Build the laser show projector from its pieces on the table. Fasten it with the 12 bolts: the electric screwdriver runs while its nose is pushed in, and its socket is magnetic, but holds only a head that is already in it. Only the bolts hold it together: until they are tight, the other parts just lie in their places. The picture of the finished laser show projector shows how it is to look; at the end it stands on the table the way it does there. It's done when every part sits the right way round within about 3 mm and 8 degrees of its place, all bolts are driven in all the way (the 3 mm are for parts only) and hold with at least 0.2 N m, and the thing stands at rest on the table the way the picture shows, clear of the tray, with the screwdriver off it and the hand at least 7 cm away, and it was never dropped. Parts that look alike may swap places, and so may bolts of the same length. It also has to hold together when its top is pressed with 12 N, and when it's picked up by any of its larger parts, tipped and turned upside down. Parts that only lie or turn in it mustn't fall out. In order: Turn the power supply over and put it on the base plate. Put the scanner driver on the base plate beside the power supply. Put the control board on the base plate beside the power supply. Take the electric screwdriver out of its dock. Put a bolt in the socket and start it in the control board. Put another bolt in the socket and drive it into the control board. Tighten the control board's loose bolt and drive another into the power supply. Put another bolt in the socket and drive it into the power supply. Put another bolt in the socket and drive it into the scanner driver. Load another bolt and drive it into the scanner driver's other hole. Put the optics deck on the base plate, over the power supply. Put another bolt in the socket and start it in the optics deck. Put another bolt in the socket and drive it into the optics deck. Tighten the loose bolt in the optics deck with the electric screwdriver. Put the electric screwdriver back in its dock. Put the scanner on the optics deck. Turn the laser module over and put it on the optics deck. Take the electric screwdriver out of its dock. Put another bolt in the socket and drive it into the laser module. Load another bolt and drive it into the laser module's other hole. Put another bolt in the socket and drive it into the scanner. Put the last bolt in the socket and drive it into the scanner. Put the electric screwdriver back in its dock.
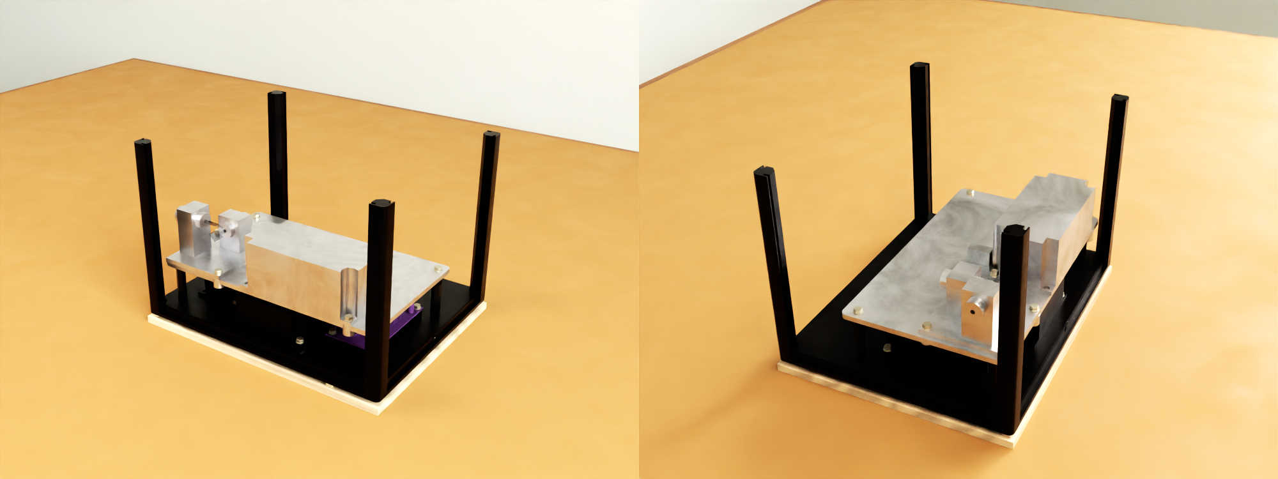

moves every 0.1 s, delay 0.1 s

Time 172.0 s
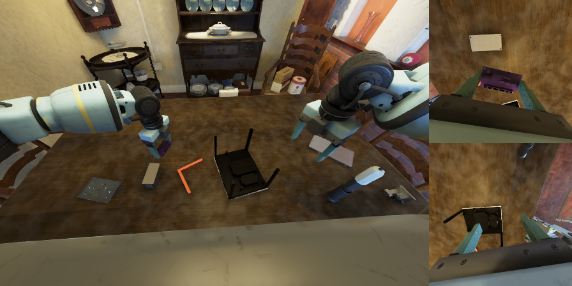C549 R571589317500600498543498410085e634549275 L452617340498600499536502593079e395546288

L549489512500531500500e541496519
L547489513500530500500
L547491514499530499500
L543493512499528499500
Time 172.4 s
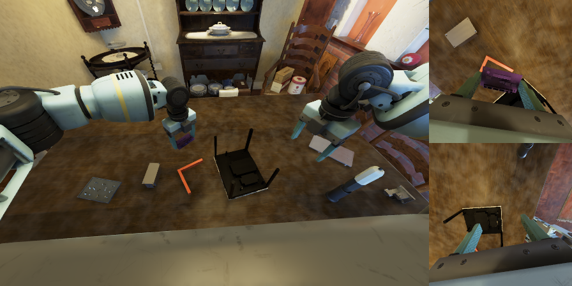C549 R571589317500600498543498410085e634549275 L474613345497600500574502568079e413545297

L538492509500526500500
L532493507500521500500e532496505
L526496505500516500500
L518498503500511500500
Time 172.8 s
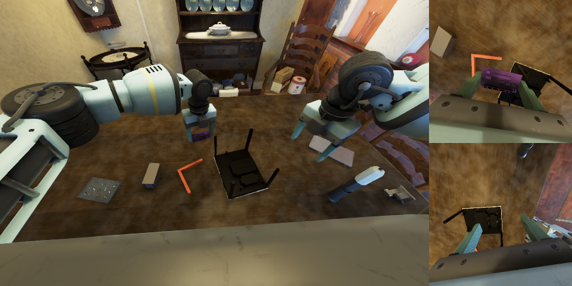C549 R571589317500600498543498410085e634549275 L490610348498600499593503537079e430545300

L511498502500508500500
L505499501
hold
hold
